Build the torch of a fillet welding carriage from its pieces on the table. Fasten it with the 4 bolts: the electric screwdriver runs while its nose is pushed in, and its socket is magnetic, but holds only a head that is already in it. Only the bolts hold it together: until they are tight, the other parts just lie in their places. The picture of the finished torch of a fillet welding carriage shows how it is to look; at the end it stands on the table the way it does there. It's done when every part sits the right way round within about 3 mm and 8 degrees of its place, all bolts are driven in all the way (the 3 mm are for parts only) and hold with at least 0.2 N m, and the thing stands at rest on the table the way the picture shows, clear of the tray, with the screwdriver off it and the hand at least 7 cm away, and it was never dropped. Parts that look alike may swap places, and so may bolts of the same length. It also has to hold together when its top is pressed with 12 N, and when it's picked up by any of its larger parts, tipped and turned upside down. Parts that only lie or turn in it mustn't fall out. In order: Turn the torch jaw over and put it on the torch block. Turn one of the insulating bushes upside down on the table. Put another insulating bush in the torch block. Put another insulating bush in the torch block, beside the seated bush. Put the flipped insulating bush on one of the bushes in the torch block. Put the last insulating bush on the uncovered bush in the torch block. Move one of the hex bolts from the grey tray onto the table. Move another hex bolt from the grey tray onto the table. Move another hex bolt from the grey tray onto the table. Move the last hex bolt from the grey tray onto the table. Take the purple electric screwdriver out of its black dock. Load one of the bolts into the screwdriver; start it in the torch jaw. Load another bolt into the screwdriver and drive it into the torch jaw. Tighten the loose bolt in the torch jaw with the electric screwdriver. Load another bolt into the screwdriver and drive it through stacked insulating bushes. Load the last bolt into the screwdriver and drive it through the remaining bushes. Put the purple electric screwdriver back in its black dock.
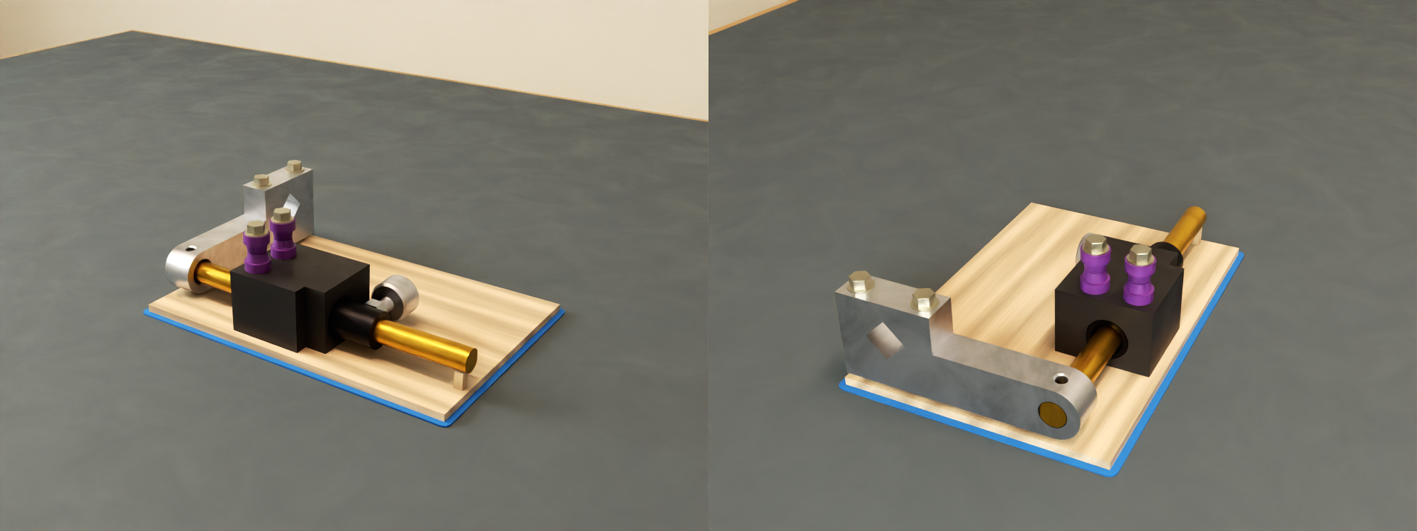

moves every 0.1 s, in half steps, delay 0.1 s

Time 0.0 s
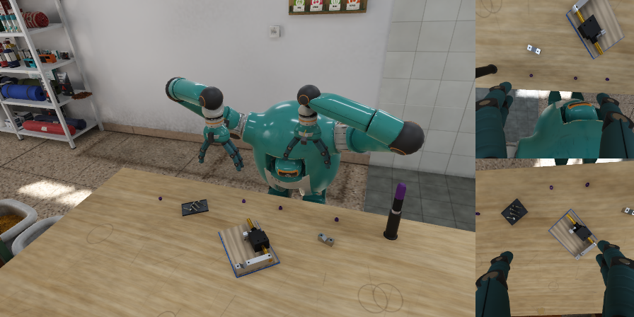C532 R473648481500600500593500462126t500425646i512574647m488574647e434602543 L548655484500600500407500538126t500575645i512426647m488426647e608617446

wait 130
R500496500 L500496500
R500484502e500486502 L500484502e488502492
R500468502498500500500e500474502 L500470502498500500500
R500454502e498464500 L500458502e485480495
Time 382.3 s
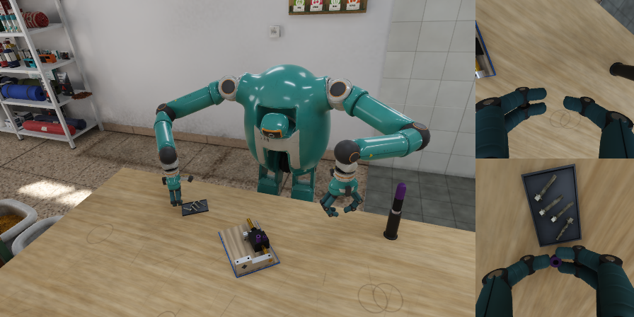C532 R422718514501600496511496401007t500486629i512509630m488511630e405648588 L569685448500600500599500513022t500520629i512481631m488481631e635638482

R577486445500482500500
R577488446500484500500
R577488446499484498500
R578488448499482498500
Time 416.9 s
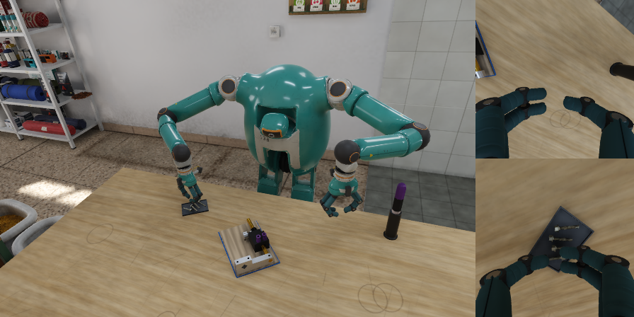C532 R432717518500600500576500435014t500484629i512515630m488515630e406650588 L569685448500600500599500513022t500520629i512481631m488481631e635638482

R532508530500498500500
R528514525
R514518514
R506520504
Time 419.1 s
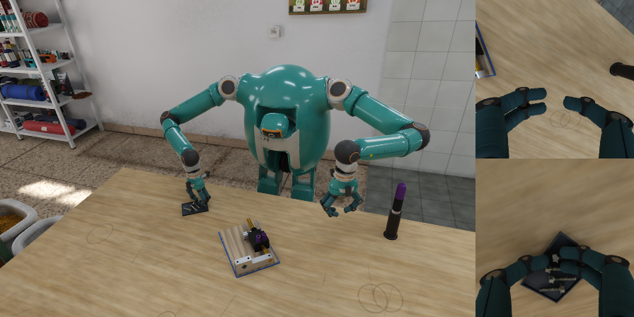C532 R438726523500600500577500436014t500484629i512515630m488515630e407655591 L569685448500600500599500513022t500520629i512481631m488481631e635638482

R500506500
R500506500
R502506499
R500500500t500500501
hold
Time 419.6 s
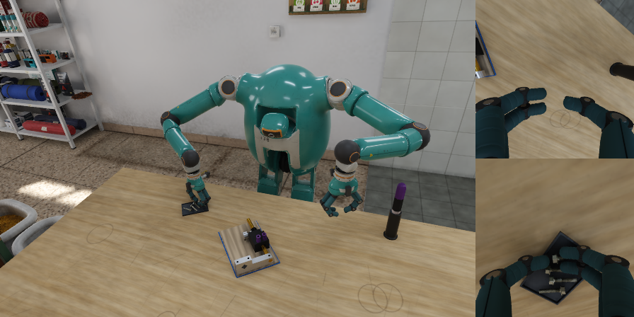C532 R438727523500600500577500436013t500484628i512515630m488515630e407655590 L569685448500600500599500513022t500520629i512481631m488481631e635638482

R500500500
hold
Rt500499501
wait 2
Rt500499501
Rt500500501m500499500
Rt500505500i500496500m500495500
hold
Ri500495500m500495500
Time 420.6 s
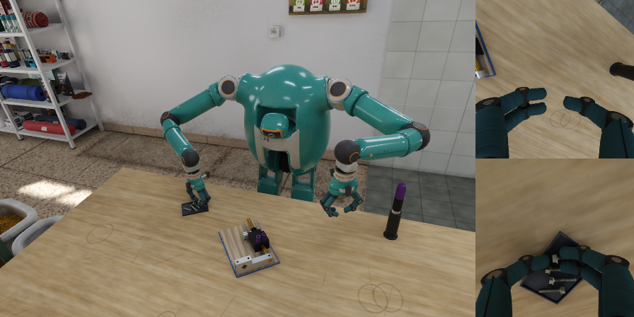C532 R438727523500600500577500436009t500486629i512513630m488512630e407655590 L569685448500600500599500513022t500520629i512481631m488481631e635638482

Rt500504500i500495500m500495500
Ri500495500m500495500
Rt500499500i500495500m500495500
Rt500500499i500500499m500500499
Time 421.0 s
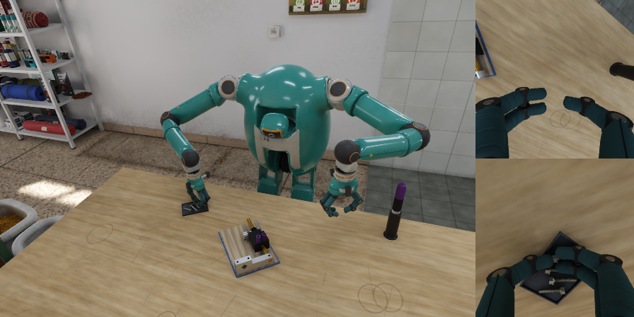C532 R438727523500600500577500436001t500490630i512509631m488508631e407655590 L569685448500600500599500513022t500520629i512481631m488481631e635638482

Rt500501498i500500499m500500499
hold
Rt500503499i500499500m500498500
hold
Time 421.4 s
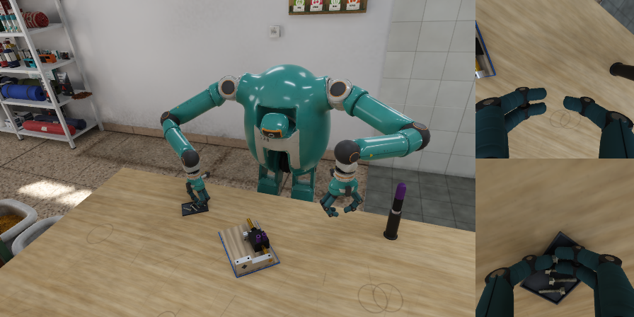C532 R438727523500600500577500436002t500489629i512508630m488508630e407655590 L569685448500600500599500513022t500520629i512481631m488481631e635638482

Rm500498499
Ri500498499
hold
hold
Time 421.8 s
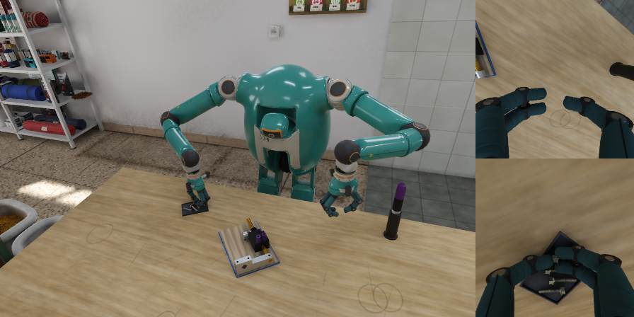C532 R438727523500600500577500436001t500490629i512508631m488507630e407655590 L569685448500600500599500513022t500520629i512481631m488481631e635638482

hold
Rm500499500
hold
hold
hold
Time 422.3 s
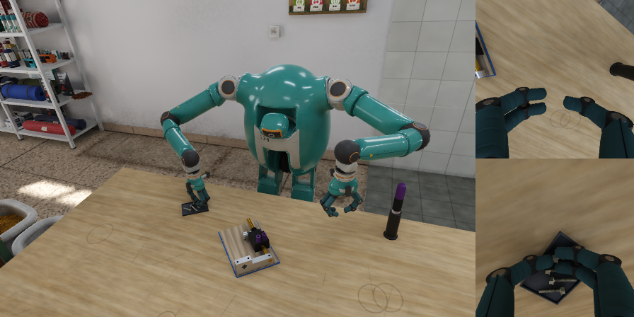C532 R438727523500600500577500436001t500490629i512508630m488507631e407655590 L569685448500600500599500513022t500520629i512481631m488481631e635638482

hold
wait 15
R500496500
R500488500
R499470498
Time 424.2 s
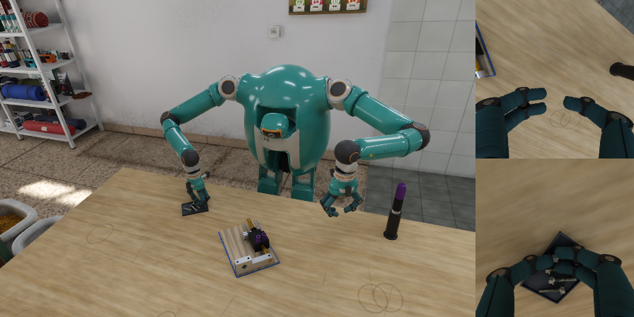C532 R438726523500600500577500436001t500490629i512508630m488507631e407655590 L569685448500600500599500513022t500520629i512481631m488481631e635638482

R498448496
R496436495500504500500
R493440494502510499500
R487452488502522499500
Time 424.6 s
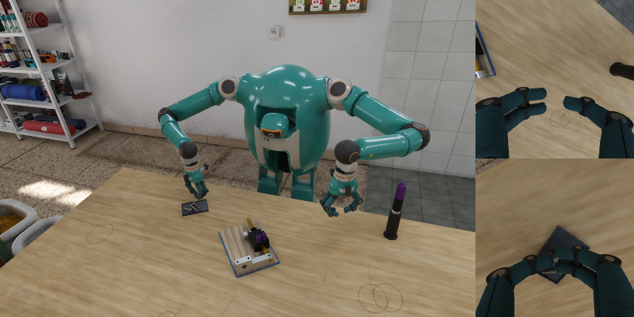C532 R437715523500600500575500434001t500490629i512508630m488507631e405650590 L569685448500600500599500513022t500520629i512481631m488481631e635638482

R478472479500538500500
R471486471500550500500
R465492467500558500500
R462496466500562500500
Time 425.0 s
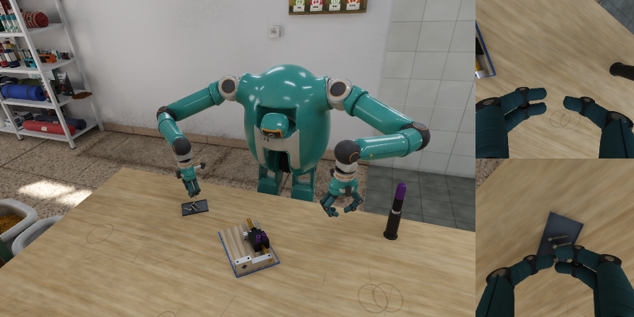C532 R432709518500600500551500414001t500490629i512508630m488507631e405648588 L569685448500600500599500513022t500520629i512481631m488481631e635638482

R462500466500564500500
R462500466500564500500
R460500467500562500500
R460502467500562500500
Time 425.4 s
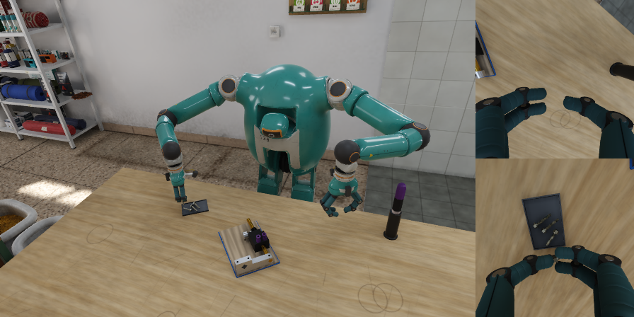C532 R423709510501600500505500400001t500490629i512508630m488507631e406650583 L569685448500600500599500513022t500520629i512481631m488481631e635638482

R462500466499562503500
R464500465499562503500
R465502467500562500500
R470510469500556500500m500498499
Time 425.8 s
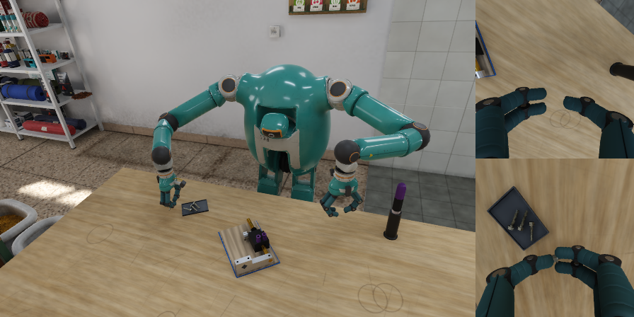C532 R415709503501600500458500409001t500490629i512508630m488507631e408652578 L569685448500600500599500513022t500520629i512481631m488481631e635638482

R474522474499544503500i500497499
R482536482499528503500
R489548489500514500500
R494554496500506500500
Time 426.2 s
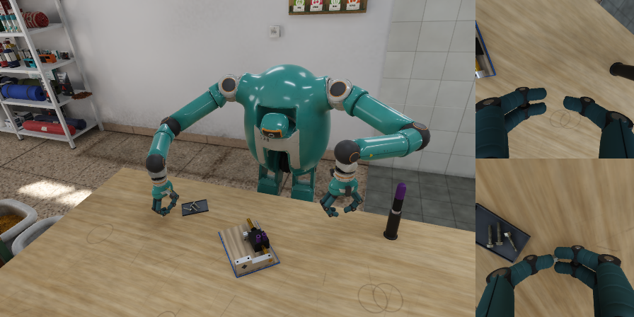C532 R410715498500600500434501425000t500490629i512508630m488506630e411655573 L569685448500600500599500513022t500520629i512481631m488481631e635638482

R500552500
R502544499
R500530500
R499514503
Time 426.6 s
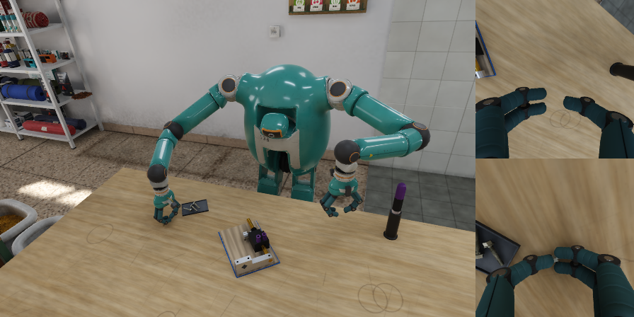C532 R410726497500600500433501426000t500490629i512508631m488506630e414660571 L569685448500600500599500513022t500520629i512481631m488481631e635638482

R501506502
hold
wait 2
Ri500498498
hold
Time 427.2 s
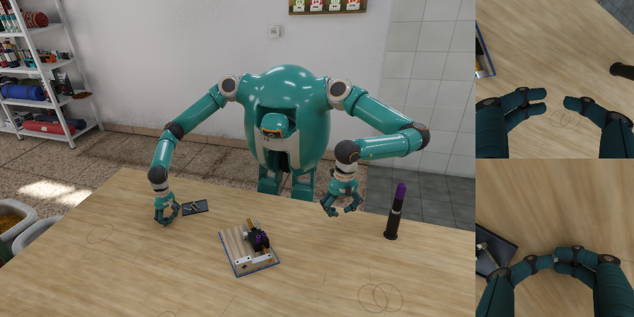C532 R410727497500600500433500426000t500490629i512508631m488506630e414661572 L569685448500600500599500513022t500520629i512481631m488481631e635638482

hold
R502502499
R503504501
R503506501
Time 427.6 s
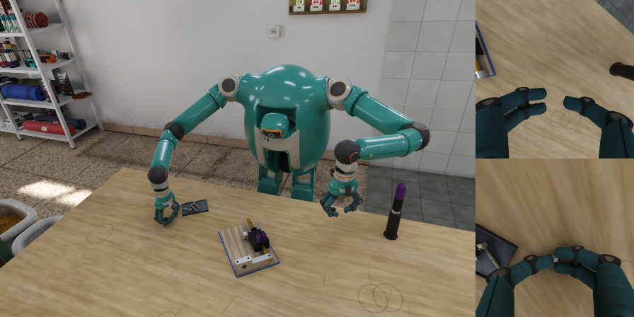C532 R410727497500600500433500426000t500490629i512508630m488506630e414661572 L569685448500600500599500513022t500520629i512481631m488481631e635638482

Rm500499500
R500504500m500500501
R500506500
R500500500i500498499
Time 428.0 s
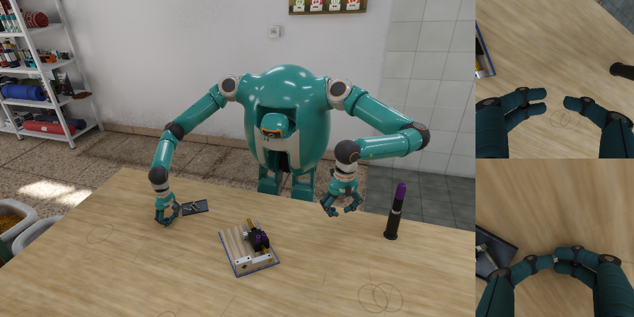C532 R410728497500600500433500426000t500490629i512508630m488506630e414661572 L569685448500600500599500513022t500520629i512481631m488481631e635638482

Rm500500499
hold
hold
hold
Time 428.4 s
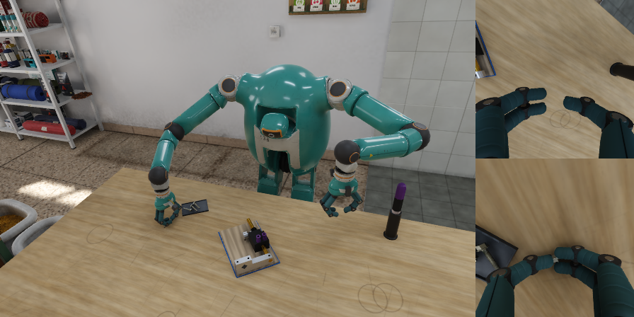C532 R410728498500600500433500426000t500490629i512508630m488506630e414661572 L569685448500600500599500513022t500520629i512481631m488481631e635638482

hold
Rm500500501
hold
hold
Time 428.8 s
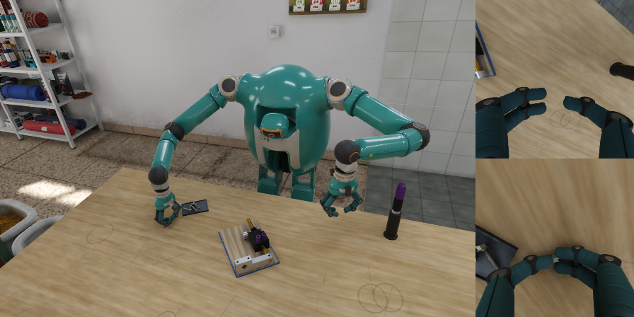C532 R410728498500600500433500426000t500490629i512508630m488506630e414661572 L569685448500600500599500513022t500520629i512481631m488481631e635638482

Rt500501500i500499500
Rt500500499i500499500m500500499
Rt500498500i500502500m500502499
Rt500497500i500503500m500503500
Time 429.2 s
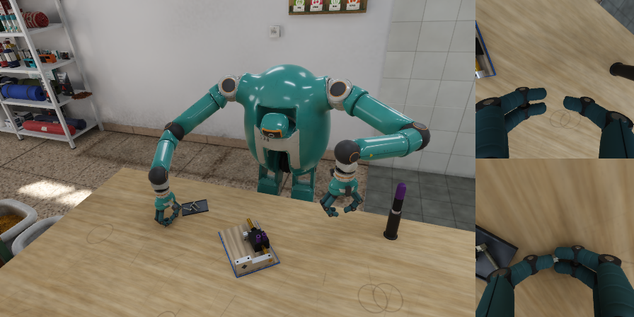C532 R410728497500600500433500426000t500490629i512508630m488506630e414661572 L569685448500600500599500513022t500520629i512481631m488481631e635638482

Rt500496500i500505500m500505500
Rt500494500i500507500m500508500
Rm500507500
hold
